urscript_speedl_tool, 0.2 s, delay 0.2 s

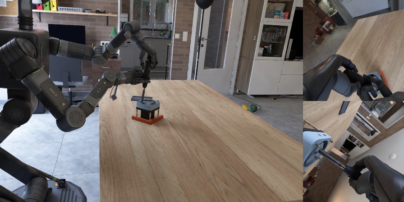R -2 309 1313, 100 3 -6, 6 -3 100, 4, tips 15 39 122, 23 59 124, 6 58 124, -10 43 56, -22 42 51. L -8 236 1314, -1 100 3, -95 -2 31, 26, tips 15 -24 124, 24 -63 125, 6 -66 125, -10 -43 56, -22 -42 51. Base. Camera 536, 2 31 95, 100 -5 0

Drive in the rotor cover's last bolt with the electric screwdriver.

speedl(in_tool([-0.019, 0.003, -0.001, 0.00, 0.00, 0.00]), a=5) # right
rq_move(254) # right
set_thumb([-0.005, -0.015, 0.010]) # right
set_index([0.002, 0.009, 0.006]) # right
set_middle([0.001, 0.011, 0.007]) # right
set_ring([0.000, 0.000, 0.000]) # right
set_little([0.000, 0.000, 0.000]) # right
speedl(in_tool([-0.002, -0.001, -0.020, 0.00, 0.00, 0.00]), a=5) # left
rq_move(226) # left
set_thumb([-0.001, 0.016, 0.005]) # left
set_index([0.000, -0.010, 0.005]) # left
set_middle([0.002, -0.010, 0.005]) # left
set_ring([0.000, 0.000, 0.000]) # left
set_little([0.000, 0.000, 0.000]) # left
set_base([0.000, 0.000, 0.00])
